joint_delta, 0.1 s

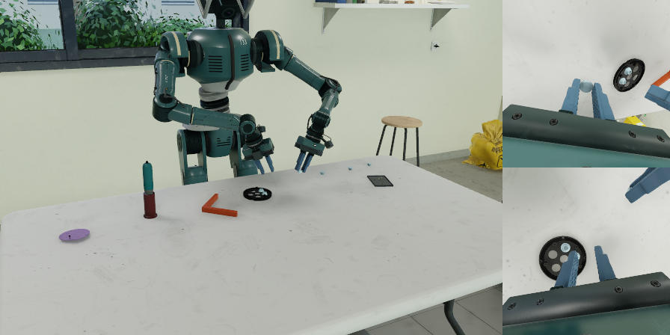R joints 59 22 -88 90 -108 58 -81, 415 33 865, -2 42 -91, 56 76 34, 28. L joints 38 50 -63 98 -105 65 39, 416 184 848, 0 -39 -92, 2 -92 39, 21. Torso joints 490. Base. Camera 1935 -759 1491, -85 40 -34, 43 90 1

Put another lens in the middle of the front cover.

R457548555536556433526500 L455529558512649440399496 B500500500
